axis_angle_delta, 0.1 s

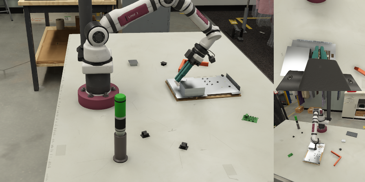R 352 79 809, -57 -5 -82, -9 100 0, 6. Camera 1 -1324 1496, 11 88 -47, 99 -11 2

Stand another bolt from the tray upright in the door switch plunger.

position: 0.2 -0.4 -0.6; rotation: 0.05 -0.18 -0.98 0.5; gripper: 0.3
